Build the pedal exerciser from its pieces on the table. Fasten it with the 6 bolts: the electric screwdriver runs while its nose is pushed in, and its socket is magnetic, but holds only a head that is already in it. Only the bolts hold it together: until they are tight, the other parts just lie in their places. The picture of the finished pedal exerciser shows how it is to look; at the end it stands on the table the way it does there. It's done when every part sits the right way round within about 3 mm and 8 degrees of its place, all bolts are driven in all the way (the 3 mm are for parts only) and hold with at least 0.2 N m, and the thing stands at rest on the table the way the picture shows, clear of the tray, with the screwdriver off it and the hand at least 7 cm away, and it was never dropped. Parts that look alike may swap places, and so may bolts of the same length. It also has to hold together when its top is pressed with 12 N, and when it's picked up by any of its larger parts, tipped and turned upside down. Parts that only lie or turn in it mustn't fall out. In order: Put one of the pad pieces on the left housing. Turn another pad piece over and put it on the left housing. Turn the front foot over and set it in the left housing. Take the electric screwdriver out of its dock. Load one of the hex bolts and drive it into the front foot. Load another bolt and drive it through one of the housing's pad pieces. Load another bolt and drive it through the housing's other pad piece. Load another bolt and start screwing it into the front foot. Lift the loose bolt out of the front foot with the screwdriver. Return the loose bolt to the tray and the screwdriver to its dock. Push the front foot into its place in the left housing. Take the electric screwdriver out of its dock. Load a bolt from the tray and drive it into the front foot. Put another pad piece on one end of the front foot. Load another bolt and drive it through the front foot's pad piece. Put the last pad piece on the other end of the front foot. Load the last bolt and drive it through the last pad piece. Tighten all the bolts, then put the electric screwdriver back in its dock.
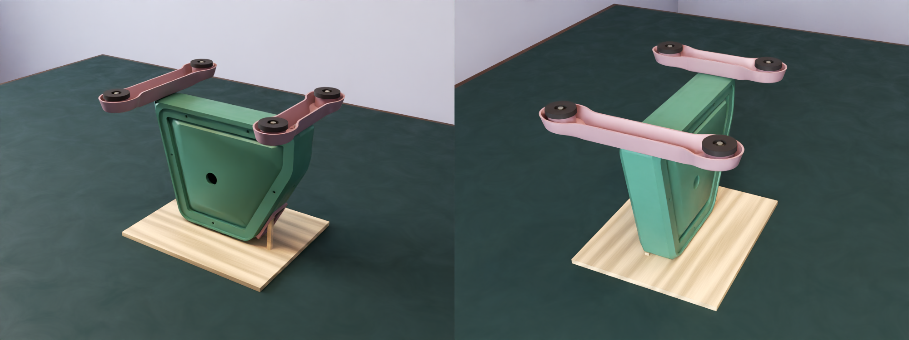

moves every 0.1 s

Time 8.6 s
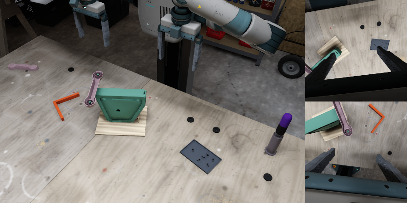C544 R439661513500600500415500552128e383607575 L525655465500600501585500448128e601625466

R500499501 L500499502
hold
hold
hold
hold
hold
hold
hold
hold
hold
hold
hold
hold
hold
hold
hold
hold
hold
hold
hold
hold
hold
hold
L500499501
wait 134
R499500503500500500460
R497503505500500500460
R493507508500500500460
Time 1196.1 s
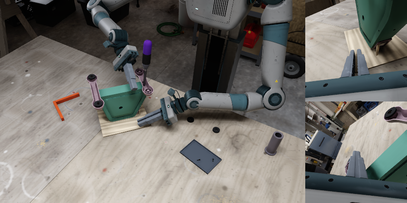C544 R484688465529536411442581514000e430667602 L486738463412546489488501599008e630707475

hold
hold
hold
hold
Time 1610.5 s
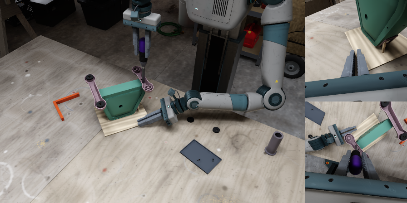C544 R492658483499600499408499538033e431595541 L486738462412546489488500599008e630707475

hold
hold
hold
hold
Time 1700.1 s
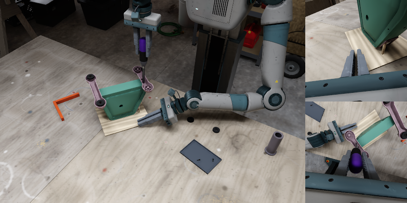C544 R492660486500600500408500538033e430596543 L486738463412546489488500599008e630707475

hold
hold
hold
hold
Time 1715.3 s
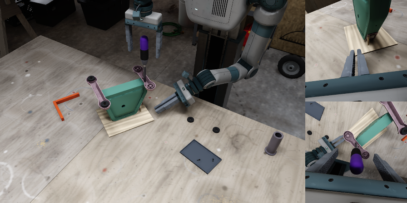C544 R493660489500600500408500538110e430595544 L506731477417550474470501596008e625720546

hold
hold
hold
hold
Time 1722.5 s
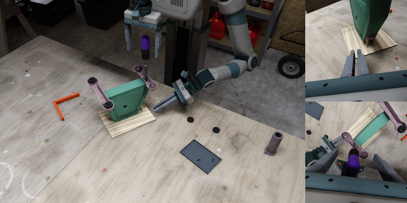C544 R492660489499600500407500538110e419592531 L505731477417550474470500595008e623713551

hold
hold
hold
hold
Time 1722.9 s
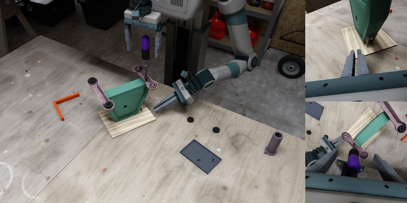C544 R492660489499600500407500538110e419592531 L505731477417550474470500595008e623713551

hold
hold
hold
hold
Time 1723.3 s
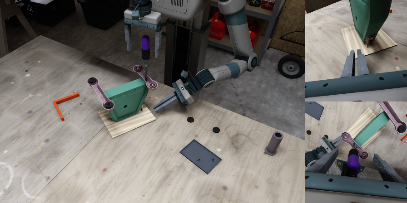C544 R492660489499600500407500538110e419592531 L505731478417550474470500595008e623713551

hold
hold
hold
hold
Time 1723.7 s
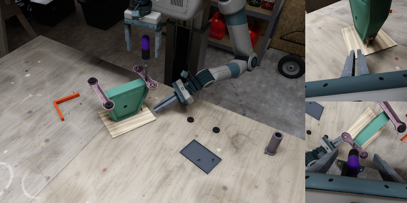C544 R492660489499600500407500538110e419592531 L505731478417550474470500595008e623713551

hold
hold
hold
hold
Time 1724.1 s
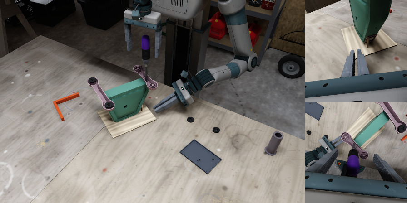C544 R492660489499600500407500538110e419592531 L505731477417550474470500595008e623713551

hold
hold
hold
hold
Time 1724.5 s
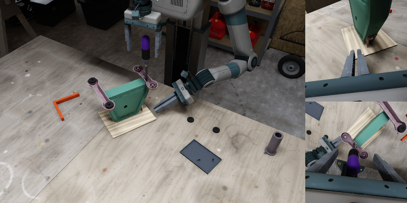C544 R492660489499600500407500538110e419592531 L505731477417550474470500595008e623713551

hold
hold
hold
hold
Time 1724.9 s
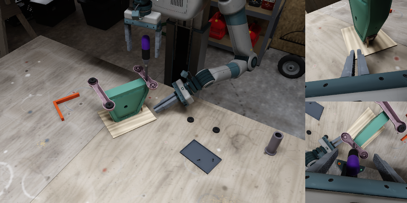C544 R492660489499600500407500538110e419592531 L505731477417550474470500595008e623713551

hold
hold
hold
hold
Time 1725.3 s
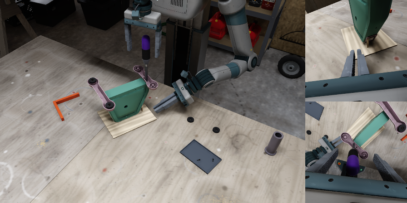C544 R492660489499600500407500538110e419592531 L505731477417550474470500595008e623713551

hold
hold
hold
hold
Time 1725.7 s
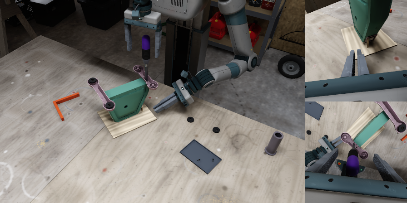C544 R492660489499600500407500538110e419592531 L505731477417550474470500595008e623713551

hold
hold
hold
hold
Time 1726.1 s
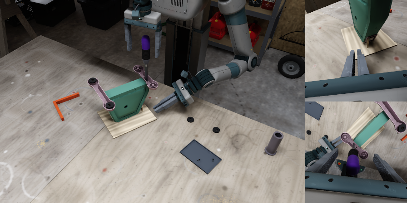C544 R492660489499600500407500538110e419592531 L505731477417550474470500595008e623713551

hold
hold
hold
hold
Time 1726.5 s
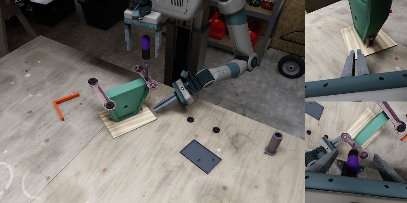C544 R492660489499600500407500538110e419592531 L505731477417550474470500595008e623713551

hold
hold
hold
hold
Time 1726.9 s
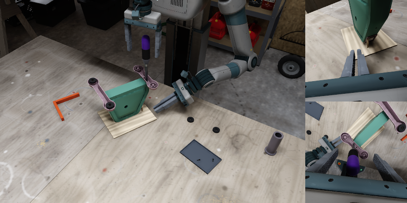C544 R492660489499600500407500538110e419592531 L505731477417550474470500595008e623713551

hold
hold
hold
hold
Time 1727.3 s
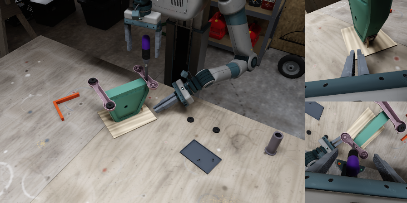C544 R492660489499600500407500538110e419592531 L505731477417550474470500595008e623713551

hold
hold
hold
hold
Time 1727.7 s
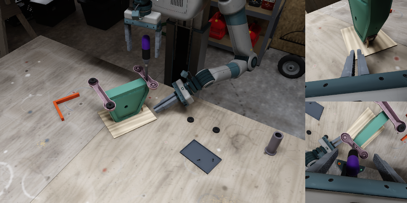C544 R492660489499600500407500538110e419592531 L505731477417550474470500595008e623713551

hold
hold
hold
hold
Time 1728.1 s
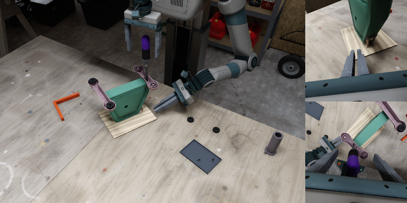C544 R492660489499600500407500538110e419592531 L505731477417550474470500595008e623713551

hold
hold
hold
hold
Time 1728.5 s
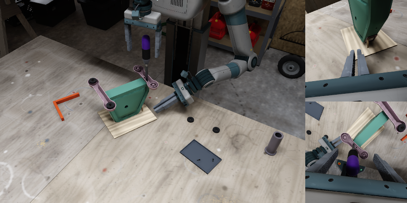C544 R492660489499600500407500538110e419592531 L505731477417550474470500595008e623713551

hold
hold
hold
hold
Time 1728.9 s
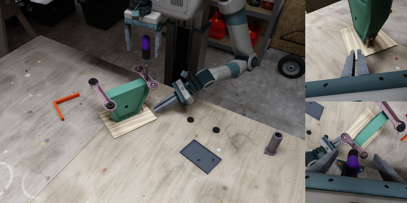C544 R492660489499600500407500538110e419592531 L505731477417550474470500595008e623713551

hold
hold
hold
hold
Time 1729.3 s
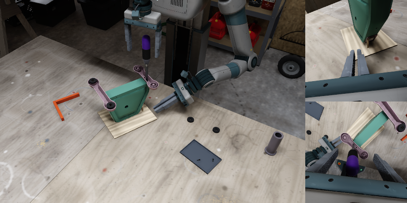C544 R492660489499600500407500538110e419592531 L505731477417550474470500595008e623713551

hold
hold
L500499503
L499499507500500499500
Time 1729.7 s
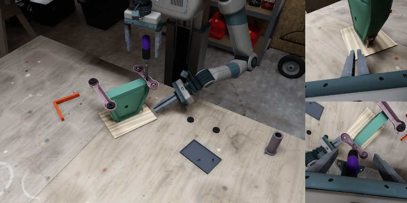C544 R492660489499600500407500538110e419592531 L505731478417550474470500595008e623713551

L498500513501500497500
L497500521502500495500
L497501527502500493500
L498501532503500492500
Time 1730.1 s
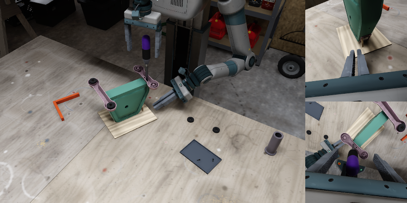C544 R492660489499600500407500538110e419592531 L504732484420555475470500595008e621714555

L496501535502501493500
L494501536502501494500
L489501536502501495500
L483502537
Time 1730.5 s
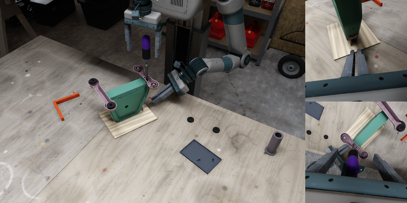C544 R492660490499600500407500538110e419592531 L502733494424560477471500596008e617715561

L478502537
L475502538
L474501535
L474500530
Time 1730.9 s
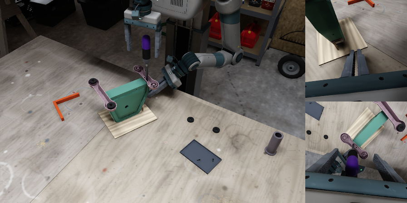C544 R492660490500600500407500538110e419592531 L494733506424561477471500596008e610716571

L474500521
L473500511
L473501500
L473502494
